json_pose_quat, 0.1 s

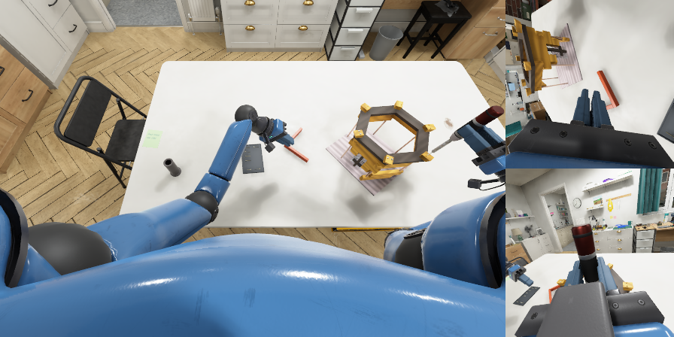R 436 -603 367, 93 36 0, 36 -93 0, 29. L 536 -143 153, 2 -73 -68, 3 68 -73, 8. Base. Head 0 64. Camera 92 -1 826, 44 0 -90, 0 -100 0
{"right": {"position": [0.436, -0.603, 0.367], "rotation": [0.128, -0.694, -0.129, -0.697], "gripper": 0.029}, "left": {"position": [0.536, -0.143, 0.153], "rotation": [0.014, 0.008, 0.916, -0.401], "gripper": 0.008}, "base": [0.000, 0.000, 0.000], "head": [0.001, 1.119]}

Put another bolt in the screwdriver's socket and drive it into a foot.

{"right": {"position": [0.436, -0.603, 0.364], "rotation": [0.129, -0.693, -0.130, -0.697], "gripper": 0.000}, "left": {"position": [0.535, -0.118, 0.140], "rotation": [0.055, 0.129, 0.931, -0.336], "gripper": 0.009}, "head": [0.004, 1.119]}
